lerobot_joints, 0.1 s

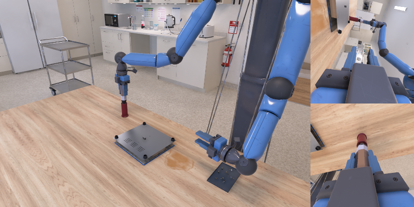R joints 47 23 70 0 -93 -49, 419 -573 168, 0 0 -100, 4 -100 0, 33. L joints 9 11 38 84 -96 -41, 400 40 151, 0 -100 0, 1 0 100, 32. Torso joints 832. Base. Camera 1034 516 694, -56 -70 -44, -78 63 0
{"right_j1.pos": 46.6, "right_j2.pos": 22.5, "right_j3.pos": 70.0, "right_j4.pos": 0.2, "right_j5.pos": -92.5, "right_j6.pos": -49.1, "right_grip.pos": 35, "left_j1.pos": 8.7, "left_j2.pos": 11.4, "left_j3.pos": 37.6, "left_j4.pos": 84.3, "left_j5.pos": -96.5, "left_j6.pos": -41.1, "left_grip.pos": 34, "t1.pos": 831.9, "forward.pos": 0.0, "left.pos": 0.0, "turn_left.pos": 0.0}

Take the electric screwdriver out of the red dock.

{"right_j1.pos": 46.4, "right_j2.pos": 22.5, "right_j3.pos": 72.9, "right_j4.pos": 0.1, "right_j5.pos": -95.3, "right_j6.pos": -49.0, "right_grip.pos": 24, "left_j1.pos": 8.8, "left_j2.pos": 11.4, "left_j3.pos": 37.5, "left_j4.pos": 84.2, "left_j5.pos": -96.6, "left_j6.pos": -41.2, "left_grip.pos": 34, "t1.pos": 832.1, "forward.pos": 0.0, "left.pos": -0.1, "turn_left.pos": 0.0}
